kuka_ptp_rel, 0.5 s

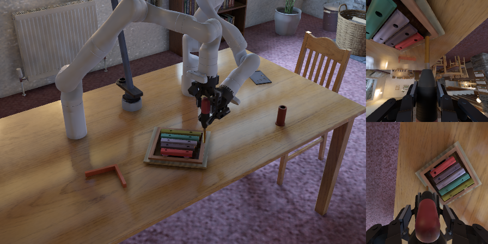R joints 50 43 30 55 -20 86 -106, 531 32 256, 1 0 -100, -98 -18 -1, 63. L joints 26 41 32 112 -93 77 -36, 529 40 194, 16 -85 -50, 98 18 1, 35. Camera 1621 -916 1126, -66 51 -55, 60 80 2

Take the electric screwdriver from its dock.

R: PTP_REL {A1 -0.06, A2 0.16, A3 -0.08, A4 -0.09, A5 -0.03, A6 -0.03, A7 0.00}
R: GRIP(22.6)
L: GRIP(0.0)
